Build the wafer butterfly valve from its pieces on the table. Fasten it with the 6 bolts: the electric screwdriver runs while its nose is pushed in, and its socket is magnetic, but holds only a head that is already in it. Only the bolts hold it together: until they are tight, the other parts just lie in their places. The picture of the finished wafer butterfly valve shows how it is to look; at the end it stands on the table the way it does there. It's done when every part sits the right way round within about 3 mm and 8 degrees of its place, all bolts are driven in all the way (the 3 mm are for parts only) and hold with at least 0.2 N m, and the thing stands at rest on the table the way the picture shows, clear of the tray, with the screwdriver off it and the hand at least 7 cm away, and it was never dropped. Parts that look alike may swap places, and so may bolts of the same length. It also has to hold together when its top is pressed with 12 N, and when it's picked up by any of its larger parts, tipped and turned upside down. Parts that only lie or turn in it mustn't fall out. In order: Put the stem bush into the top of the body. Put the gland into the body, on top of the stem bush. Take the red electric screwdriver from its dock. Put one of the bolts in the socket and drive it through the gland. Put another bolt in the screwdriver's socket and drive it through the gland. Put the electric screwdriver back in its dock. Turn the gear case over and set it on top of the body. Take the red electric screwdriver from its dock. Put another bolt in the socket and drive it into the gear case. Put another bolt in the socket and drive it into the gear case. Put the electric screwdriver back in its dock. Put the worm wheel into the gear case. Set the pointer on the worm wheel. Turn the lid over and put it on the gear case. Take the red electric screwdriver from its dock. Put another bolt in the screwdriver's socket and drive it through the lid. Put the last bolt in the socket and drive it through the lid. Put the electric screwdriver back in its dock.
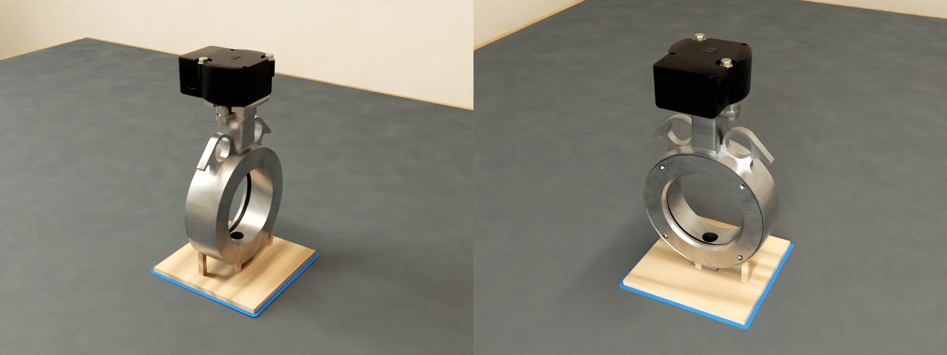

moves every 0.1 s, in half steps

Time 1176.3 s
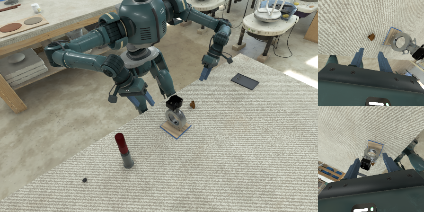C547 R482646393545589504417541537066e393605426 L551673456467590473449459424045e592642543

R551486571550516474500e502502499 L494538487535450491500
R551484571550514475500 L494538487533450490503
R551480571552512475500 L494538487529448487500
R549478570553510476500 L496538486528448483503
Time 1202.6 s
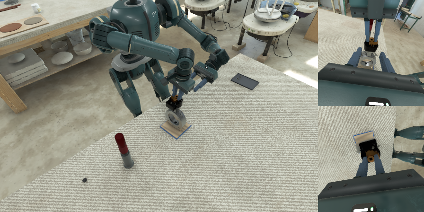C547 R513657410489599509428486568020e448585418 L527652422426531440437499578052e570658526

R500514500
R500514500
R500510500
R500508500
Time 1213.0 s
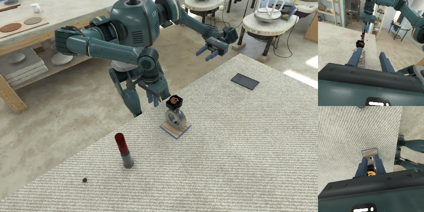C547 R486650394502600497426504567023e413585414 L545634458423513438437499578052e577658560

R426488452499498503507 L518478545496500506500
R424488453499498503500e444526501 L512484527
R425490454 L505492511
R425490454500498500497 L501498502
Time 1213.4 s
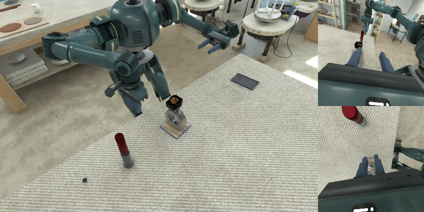C547 R469647383502600497425503566020e400590414 L548630465423510437437499578052e577657566

R427490454500498500507
R427490454
R427490454
R435490457501498502500
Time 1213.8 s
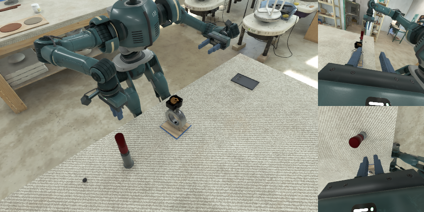C547 R453645373502600497424503565017e391594416 L548630465423510437437499578052e577657566

R450492467
R469494479498500501503
R484496489498500501500
R497500497500500500495
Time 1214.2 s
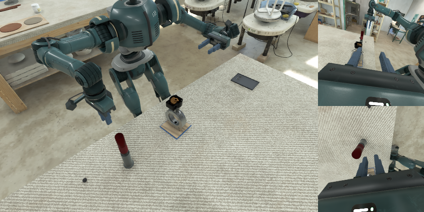C547 R445644368502600497424503565020e388596417 L548630465423510437437499578052e577657566

R500502500500500500500
R500500500
hold
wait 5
B500499500
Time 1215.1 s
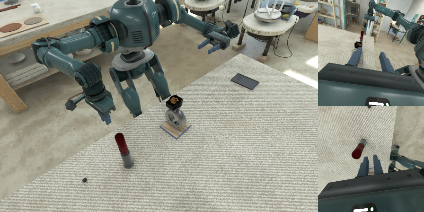C547 R445644368502600497424503565015e388596417 L548630465423510437437499578052e577657566

B500495500
B500489500
B500484500
B500478500
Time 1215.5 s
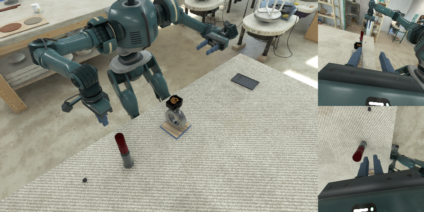C547 R441644365502600497424503565015e385596415 L545630462423510437437499578052e573657564

B500474500
B500470500
B500468499
B500466499
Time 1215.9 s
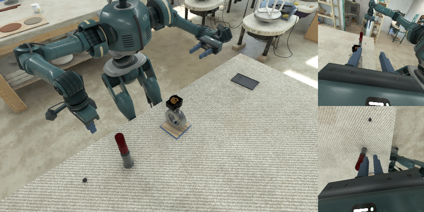C547 R431644357502600497424503565015e375596407 L535630454423510437437499578052e563657555

B500465500
B500466500
B500467500
L501500502498500501500 B500469500
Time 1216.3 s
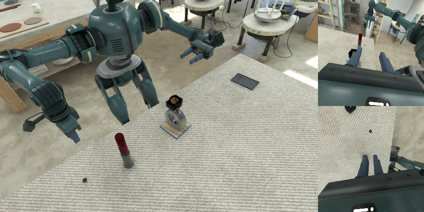C547 R419644348502600497424503565015e363596397 L523630444423510438437499578052e551657546

B500473500
L500500500 B500477500
B500482500
B500488500
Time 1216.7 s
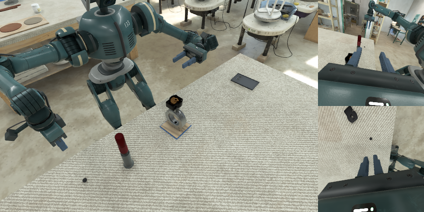C547 R411644341502600497424503565015e355596390 L515630438423509437437499578052e543657539

B500493500
hold
hold
hold
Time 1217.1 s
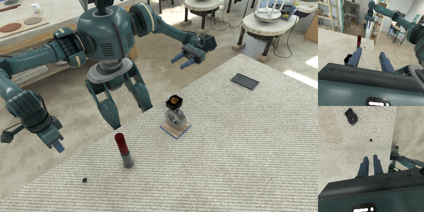C547 R409644340502600497424503565015e353596389 L513630437423509437437499578052e542657538

hold
hold
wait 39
R500508500
R500518500
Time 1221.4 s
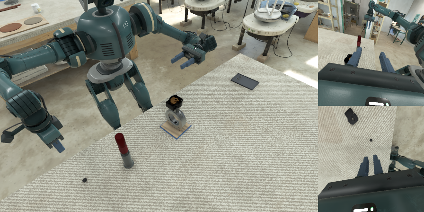C547 R410644340502600497424503565015e353596389 L513630437423509437437499578052e542657538

R499538498
R499556498
R497570499
R497578499
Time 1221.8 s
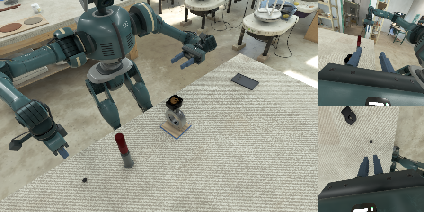C547 R409656340502600497424503565015e352600389 L513630437423509437437499578052e542657538

R498580501
R499580503
R501580502
R500580500
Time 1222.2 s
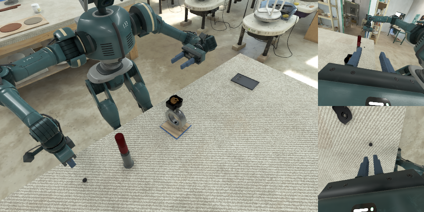C547 R409674340501600497424503565015e352605387 L513630437423509437437499578052e542657538

R501576497
R501572497
R500556500
R498536501
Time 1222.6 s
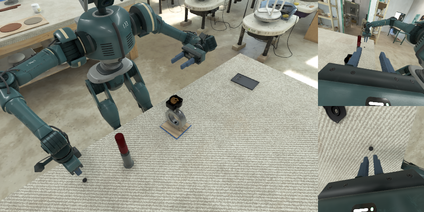C547 R409689340501600497424503565015e355610386 L513630437423509437437499578052e542657538

R500518500
hold
R500500500
hold
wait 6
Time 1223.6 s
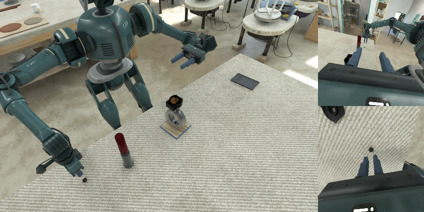C547 R409692340502600497424503565015e355611386 L513630437423509437437499578052e542657538

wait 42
R500504500
R500510500
R500522500
R500536500
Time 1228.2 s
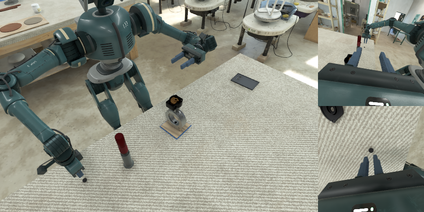C547 R409694340502600497424503565015e356611385 L513630437423509437437499578052e542657538

R501548502
R502552499e511528495
R502550499 Le500500500
R500540500e509518496
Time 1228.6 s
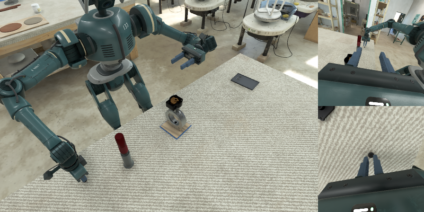C547 R409705340501600497424503565015e359616384 L513630437423509438437499578052e542658538

R500526500 Le496494502
R498518501e500512500
R500506500 Le498496501
Re498506501
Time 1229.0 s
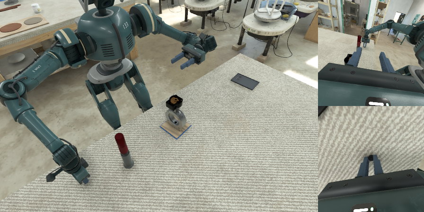C547 R409709340502600497424503565015e360617383 L513631437423509437437499578052e542658538

R500502500500500500496
hold
R499502498500500500497
hold
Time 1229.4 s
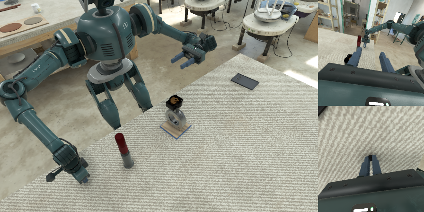C547 R409709340502600497424503565009e360618383 L513630437423509437437499578052e542658538

hold
hold
R500502500500500500497
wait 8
L499500498500500500503
R499494498 L492504492
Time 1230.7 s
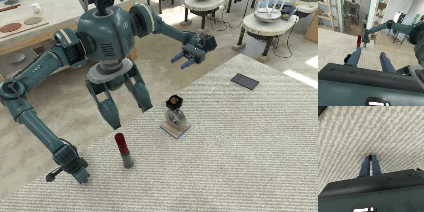C547 R409709340501600497424503565008e360618383 L513630437423509437437499578055e542658538

R499484498 L483508486499500503491
R503466503501500497500 L468516473496500506500
R510450507503500497500 L454524461496500506500
R518440516509502490500 L446526456496500506492
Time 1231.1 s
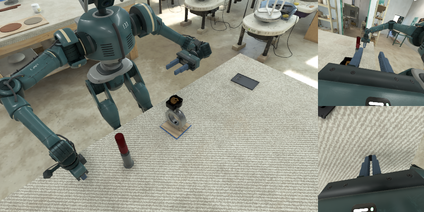C547 R411701341504600499424504565008e357616384 L505634430422505437437498578042e539662533

R526432528514502483500 L443526455494500507500
R534428537519502478500 L449520459495500504500
R545424541521504478500 L459512466
R545424543522504475500 L472506475
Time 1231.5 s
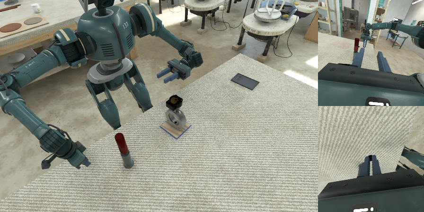C547 R419684349521597512427507568008e352613387 L494638421422501438438499578038e536667526

R545426541522504475500 L483502486498500501500
R545432543522504475500e493488503 L493500494499500503503
R552440549523502477500
R559454555523502477500
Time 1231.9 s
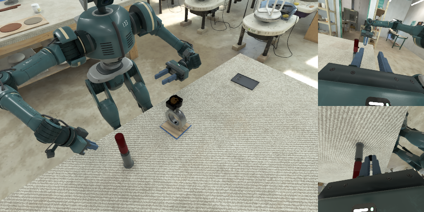C547 R430669360539588527430509571008e350611388 L493638420422500438438498578041e534667524

R565468559522502475500 L500502500502500499495
R569470561524502474500
R569468566524504474500
R569468566524504474500
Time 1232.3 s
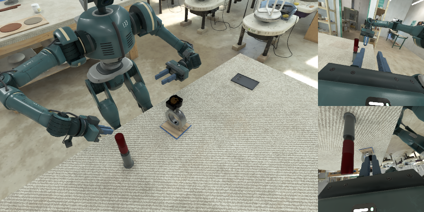C547 R446662374555573540434510574008e351613387 L493638420422501438438498578036e534667524

R567468567524502476500e511502495
R566468565524502476500
R567468562522502475500
R568470564524502474500
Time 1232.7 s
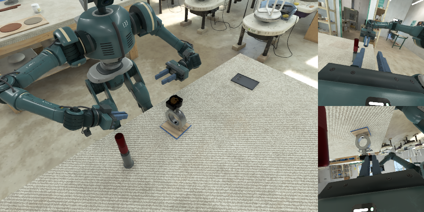C547 R461654388568554550436508577008e354614386 L493638420422501438438498578036e534667524

R566470565524502476500
R565468563524502476500e526514489
R563466564524502474500
R564468566524502474500
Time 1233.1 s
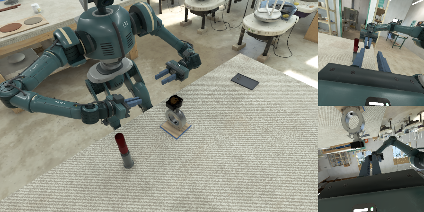C547 R475647402576530557439505579008e360618383 L493638420422501438438498578036e534667524

R565466563524502476500
R564466559523500477500
R558470557521500478500
R544478546517502484500e537534495
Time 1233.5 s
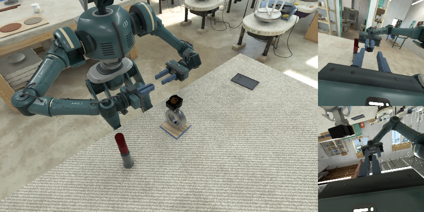C547 R489640416580507560440502580008e370627381 L493638420422501438438498578036e535667524

R529484531512502488500
R515492515506500493500
hold
R500500500
hold
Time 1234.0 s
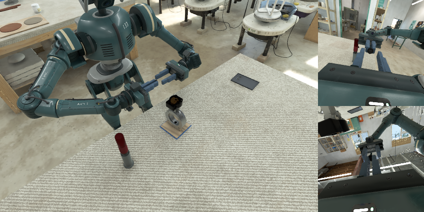C547 R492638418580502560440502580008e373631381 L493638420422501438438498578036e535668524

hold
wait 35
L500500500500500500496
hold
L500500500500500500496
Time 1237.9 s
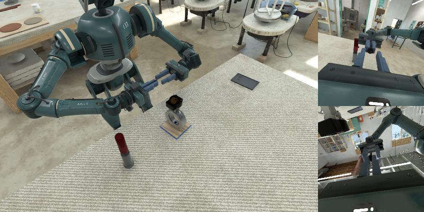C547 R492638418580502560440502580008e373631381 L493638420422501438438498578030e535668524

L500500500500500500496
L500500500500500500496
L500500500500500500496
L500500500500500500496
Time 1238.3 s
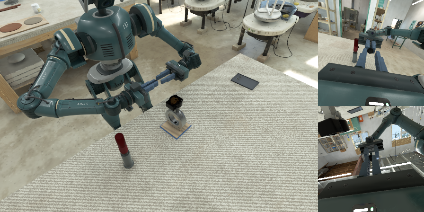C547 R492638418580502560440502580008e373631381 L493638420422501438438498578022e535668524

L500500500500500500496
L500500500500500500496
L500500500500500500496
L500500500500500500496
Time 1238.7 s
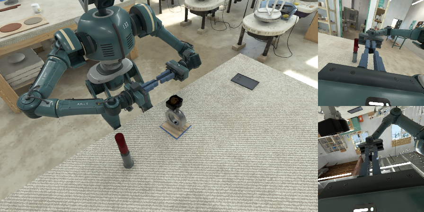C547 R492638418580502560440502580008e373631381 L493638420422501438438498578014e535668524

hold
hold
L500500500503500503500
L499500498510500507500
L498502496517500514500
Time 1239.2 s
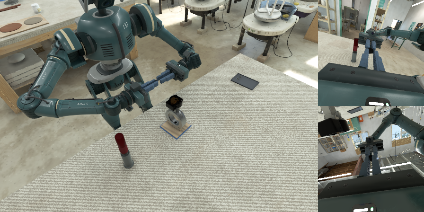C547 R492638418580502560440502580008e373631381 L493638420422501438438494578014e535668524

L498502495524500520500
L495500493522500519500
L494500492515500513500
L492502492507500506500
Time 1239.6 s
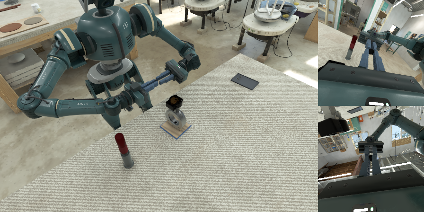C547 R492638418580502560440502580008e373631381 L492639418422500438440474576014e536667523

L494500496
L497500497
hold
L500500500
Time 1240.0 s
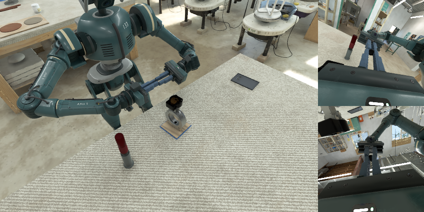C547 R492638418580502560440502580008e373631381 L491639418422500438440473575014e536667522

L500500500500500500496
hold
L500500500500500500497
hold
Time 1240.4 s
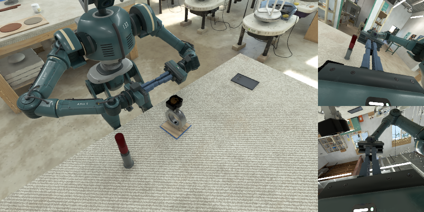C547 R492638418580502560440502580008e373631381 L491639418422500438440473575008e536667522

hold
L500500500500500500497
hold
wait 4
R500500500500500500510
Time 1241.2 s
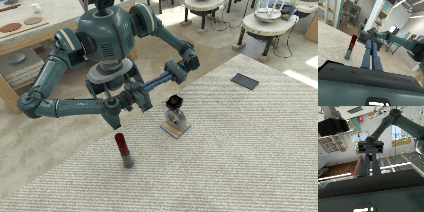C547 R492638418580502560440502580008e373631381 L491639418422500438440473575007e536667522

hold
hold
hold
hold
R497500497503500501500
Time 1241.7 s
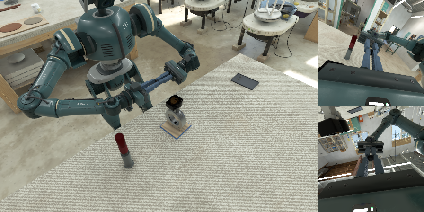C547 R491638418580502560440501580018e373631381 L491639418422500438440473575007e536667522

R493500494506500504512
R490500493514500511500
R488500492523500518514
R490502493524500520500
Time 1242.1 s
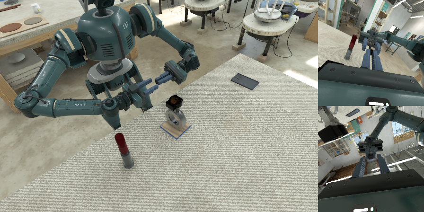C547 R489638416580502560441485579036e371630381 L491639418422500438440473575007e536667522

R496502495519500518500
R499498498511500510500
hold
hold
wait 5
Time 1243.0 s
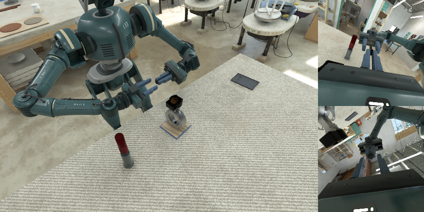C547 R489638416580503560442476578036e371628381 L491639418422500438440473575007e536667522

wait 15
R500500500500500500496
hold
R500500500500500500496
hold
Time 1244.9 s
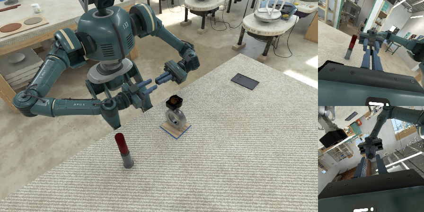C547 R489638416580503560442476578029e371628381 L491639418422500438440473575007e536667522

R500500500500500500496
hold
R500500500500500500496
hold
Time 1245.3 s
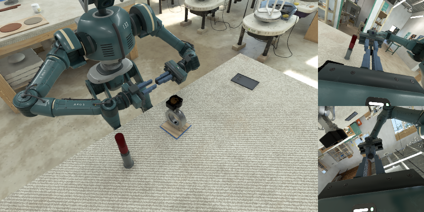C547 R489638416580503560442476578021e371628381 L491639418422500438440473575007e536667522

R500500500500500500496
hold
hold
R501500502
R504500505
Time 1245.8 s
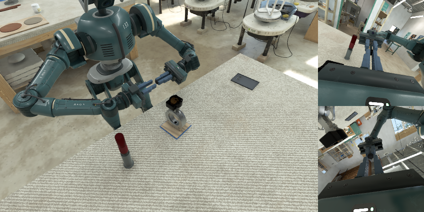C547 R489638416580503560442476578017e371628381 L491639418422500438440473575007e536667522

R507502506501500497500
R509502505501502497503
R509500505
R508498508500500500496
